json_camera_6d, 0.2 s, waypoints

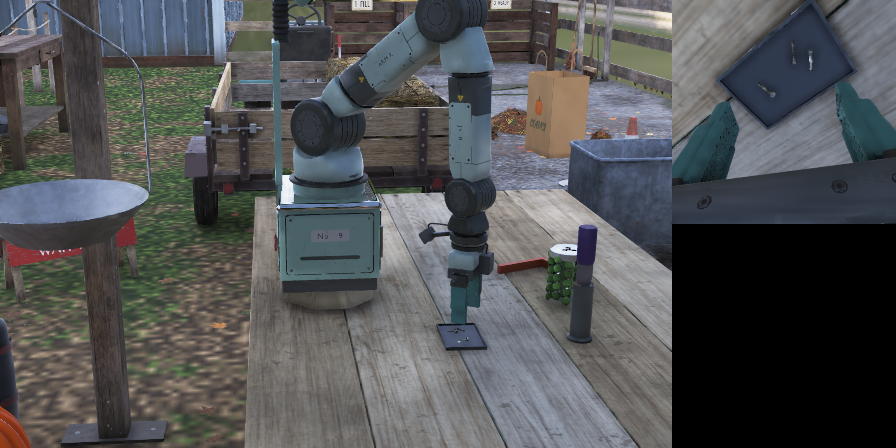R 247 161 1674, 1 96 29, 42 -26 87, 80. Camera 694, 0 -96 -28
{"arm": {"position": [0.247, 0.161, 1.674], "rotation": [-0.908, -0.114, 0.403, 0.419, -0.262, 0.870], "gripper": 0.080}}

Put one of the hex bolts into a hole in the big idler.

{"arm": {"position": [0.253, 0.166, 1.671], "rotation": [-0.991, -0.034, 0.133, 0.137, -0.284, 0.949], "gripper": 0.080}}
